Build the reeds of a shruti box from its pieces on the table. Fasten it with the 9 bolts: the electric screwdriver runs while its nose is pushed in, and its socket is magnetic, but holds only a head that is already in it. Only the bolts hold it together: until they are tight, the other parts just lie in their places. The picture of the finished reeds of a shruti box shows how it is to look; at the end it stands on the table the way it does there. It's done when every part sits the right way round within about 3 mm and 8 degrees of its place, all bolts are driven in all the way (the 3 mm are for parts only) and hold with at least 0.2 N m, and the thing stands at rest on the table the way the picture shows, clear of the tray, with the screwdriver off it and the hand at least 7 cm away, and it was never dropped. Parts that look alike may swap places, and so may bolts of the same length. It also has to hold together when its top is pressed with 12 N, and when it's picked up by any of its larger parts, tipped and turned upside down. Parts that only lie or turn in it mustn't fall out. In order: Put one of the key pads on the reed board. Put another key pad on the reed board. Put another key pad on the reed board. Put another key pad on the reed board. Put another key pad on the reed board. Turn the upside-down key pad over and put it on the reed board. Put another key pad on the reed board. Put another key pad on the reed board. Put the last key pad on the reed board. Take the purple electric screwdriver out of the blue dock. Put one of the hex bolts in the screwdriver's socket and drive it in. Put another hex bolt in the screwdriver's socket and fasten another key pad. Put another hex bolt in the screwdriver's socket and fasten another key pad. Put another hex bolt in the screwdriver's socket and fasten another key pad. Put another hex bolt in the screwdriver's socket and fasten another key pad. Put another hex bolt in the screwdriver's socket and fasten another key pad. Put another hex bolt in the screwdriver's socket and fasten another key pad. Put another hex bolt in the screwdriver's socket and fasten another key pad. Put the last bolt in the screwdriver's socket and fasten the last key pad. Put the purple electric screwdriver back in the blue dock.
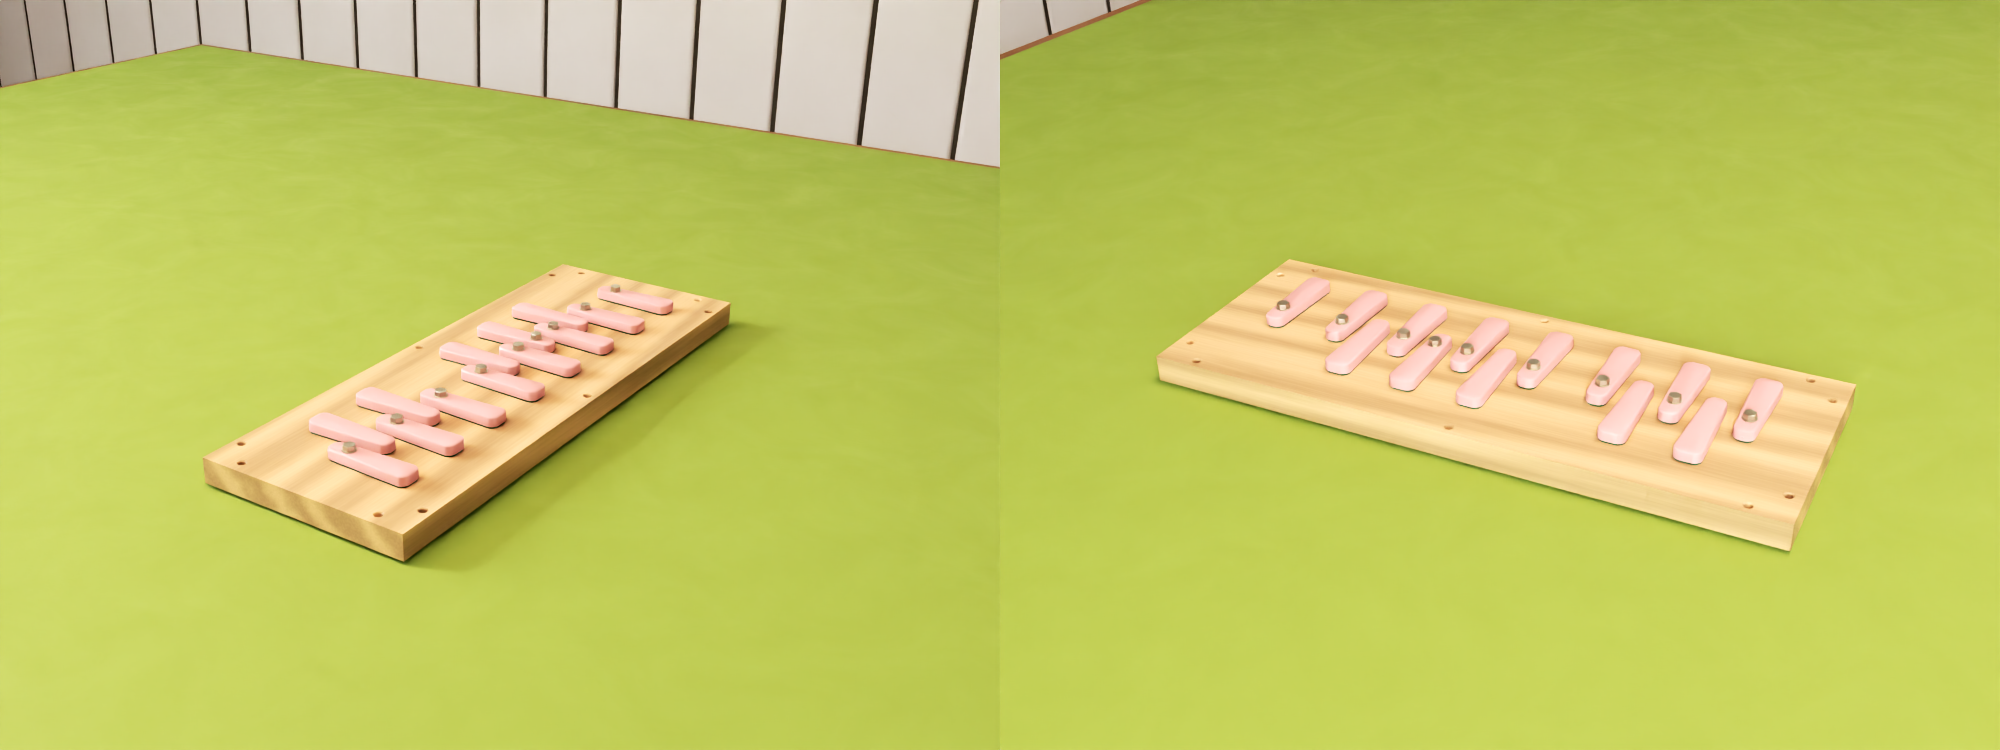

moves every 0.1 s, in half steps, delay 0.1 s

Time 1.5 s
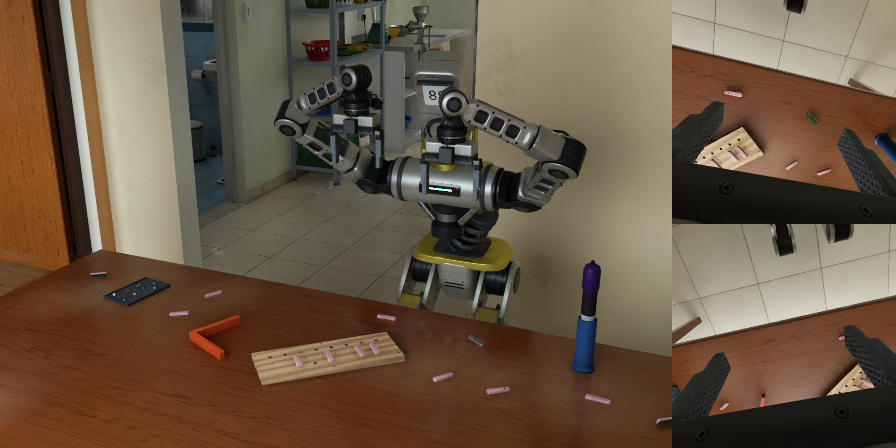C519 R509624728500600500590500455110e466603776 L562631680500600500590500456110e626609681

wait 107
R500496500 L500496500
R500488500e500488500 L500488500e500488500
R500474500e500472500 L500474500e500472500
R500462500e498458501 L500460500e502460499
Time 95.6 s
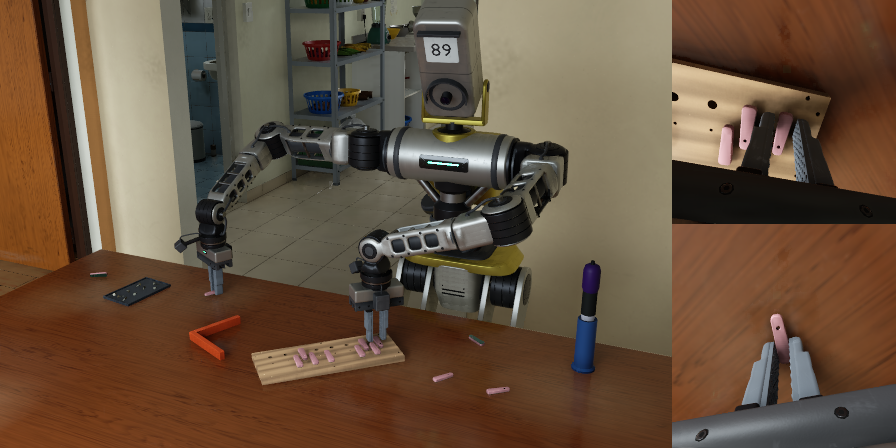C519 R417702713500600500442500582012e454615765 L517698637500600500596501528020e580621608

R521464453500484500500 L521442470502480499500
R529472432500476500500 L531438454502470499516
R538480417500470500500 L539436446500464500500e556454477
R545486411500468500500e470494448 L547436442500462500500
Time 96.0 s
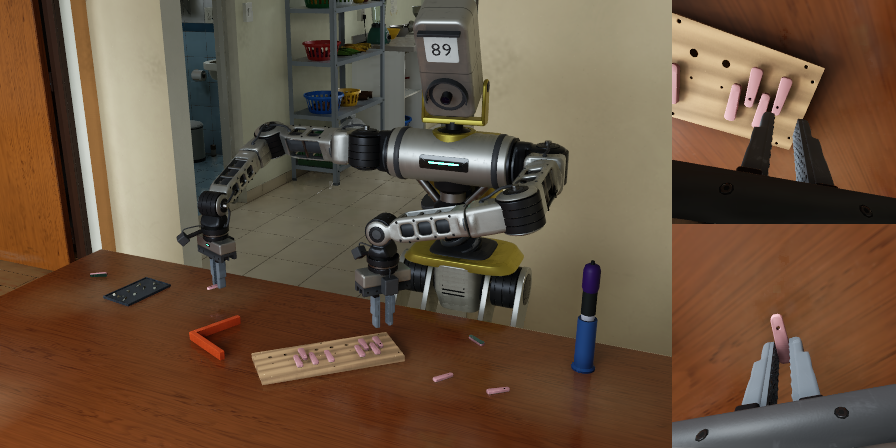C519 R421695703500600500433500574012e452615763 L521687631499600500591500541032e587614605

R550488410500468500500 L547436442500460500500
R551490414499468498500 L549438441499460498500
R551490414499468498500 L549432441499462498500
R556494415500468500500 L553436442502462499500
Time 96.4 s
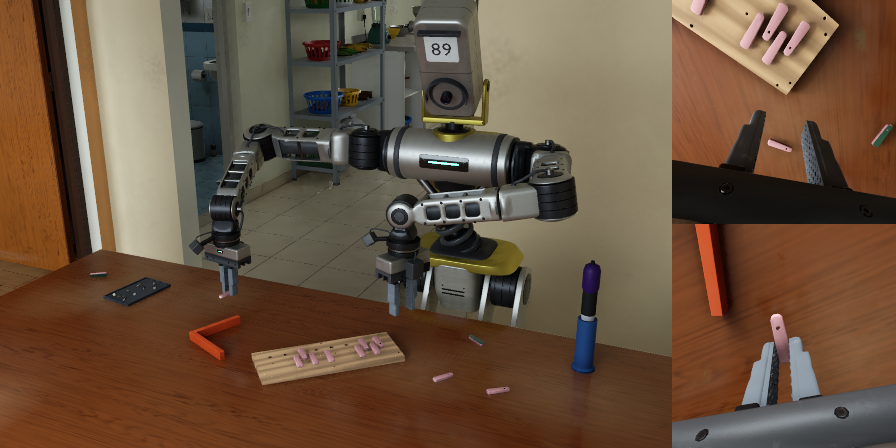C519 R431692685500600500417500556012e446613751 L531673619499600500575501566036e600606601

R560494416500466500500 L553436444502460499500e564464499
R563496417500466500500e485490419 L554436446499460498500
R563498419498468501500 L554436446499460498500
R566500420498468499500 L556436448500462500500
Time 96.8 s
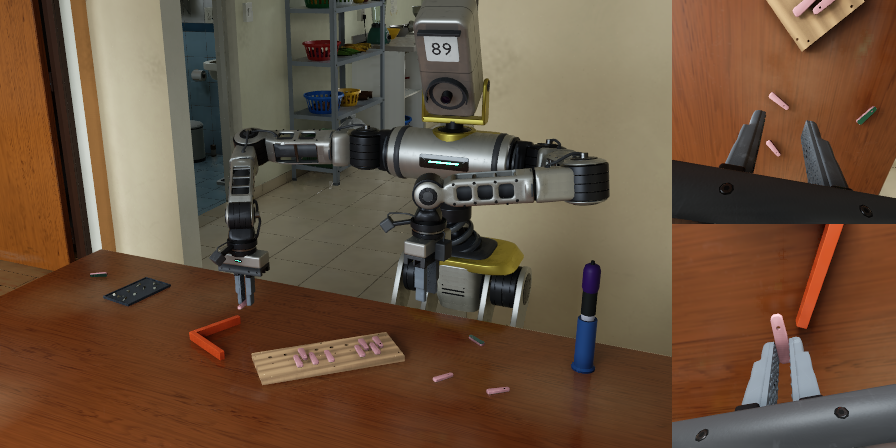C519 R443691667500600500406500534012e441613734 L542659607500600500553500585036e614598600

R566500422499468498500e498498414 L557438450500462500500
R567502426500468500500 L557434452500460500500
R570504429498468501500 L557436452499460498500
R573506433500468500500 L558436453499462498500
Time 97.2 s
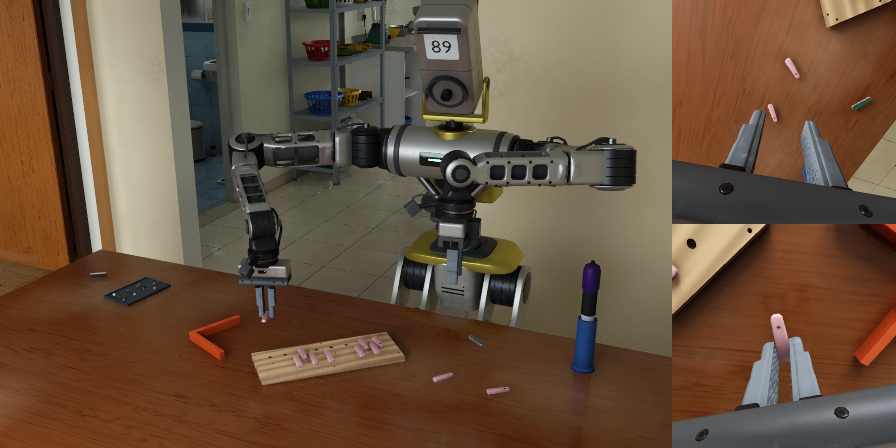C519 R457691650500600500401500511012e441612716 L555645596499600500527500596036e627593602

R575508432500466500500e522500411 L555438458500464500500
R576508434498468501500 L548448464500468500500
R577510438498470499500 L535464476499476498500
R566512451499474498500 L519480487499486498500
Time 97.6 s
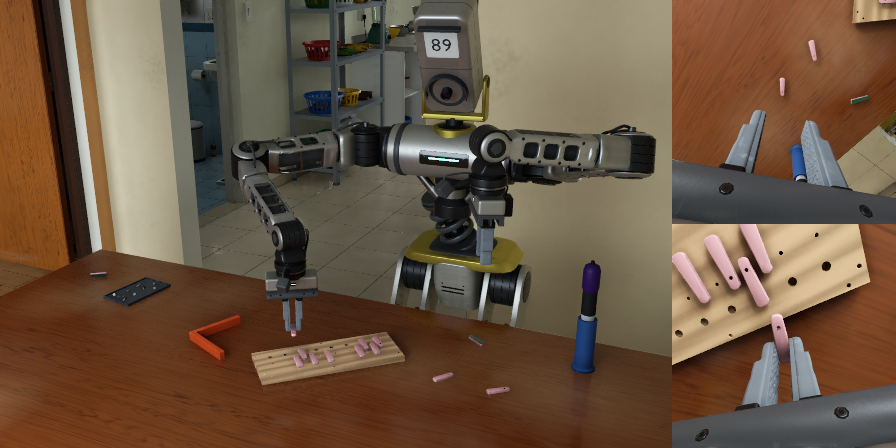C519 R473692635500600500401500487012e445613697 L566632587499600500500500600036e635588605

R546508465500480500500 L507490494
R528506480500488500500
R512502491
hold
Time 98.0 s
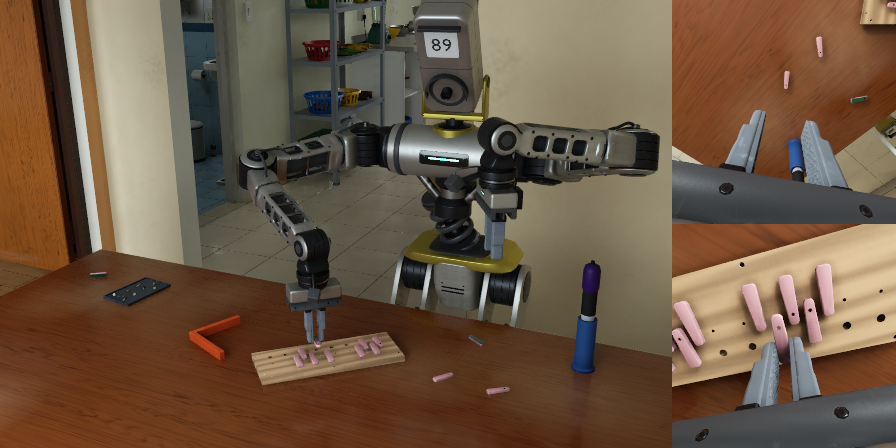C519 R484695627501600500404501472012e451615686 L569629585500600500494500600036e637588606

R500500500498500501500
hold
hold
hold
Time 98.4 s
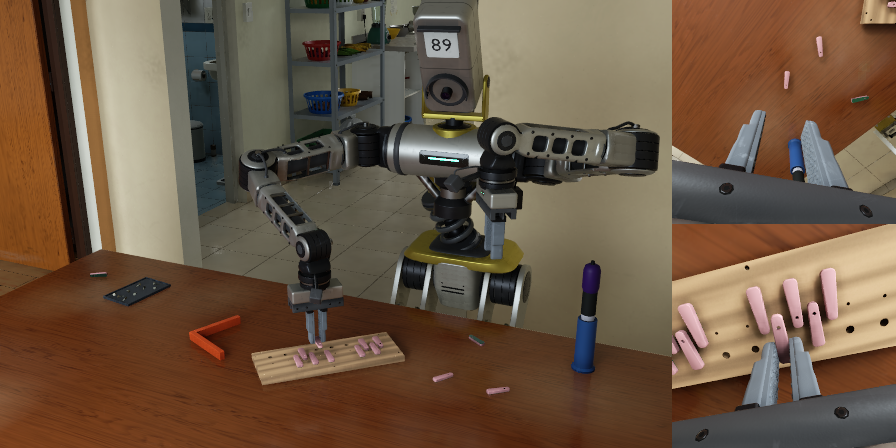C519 R484695627500600500404500471012e451615686 L569629585500600500494500600036e637588606

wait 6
R500502500
R499506502500498500500
R499512502500496500500
R499518502500496500500
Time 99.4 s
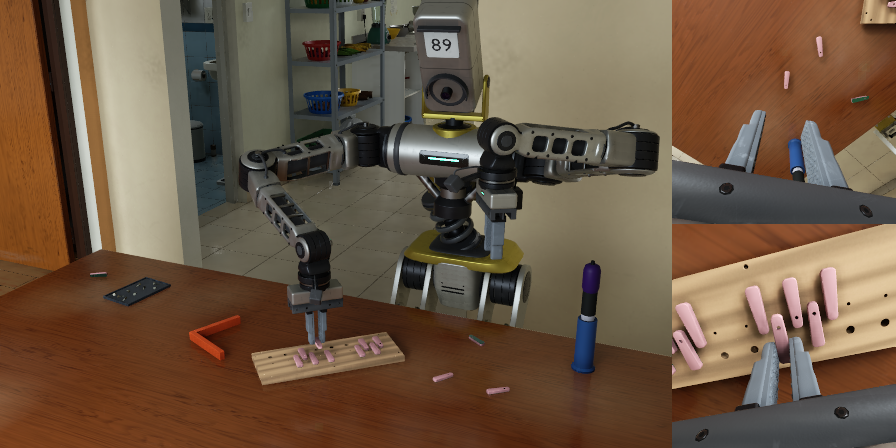C519 R484695627500600500404500471012e451615686 L569629585500600500494500600036e637588606

R500520500500496500500
R500518500
R500516500
R500512500
